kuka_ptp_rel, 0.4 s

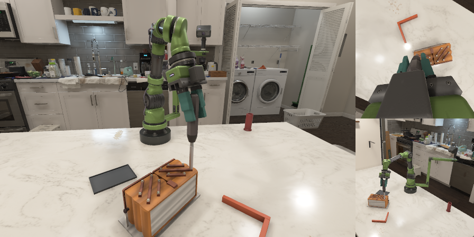R joints 15 13 -24 88 -3 74 -56, 406 -239 280, 35 -5 -94, -13 -99 0, 33. Camera 634 -599 417, -59 74 -33, 78 62 0

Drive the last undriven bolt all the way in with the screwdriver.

PTP_REL {A1 0.26, A2 -0.42, A3 0.11, A4 -0.87, A5 -0.37, A6 1.43, A7 -1.40}
GRIP(0.5)
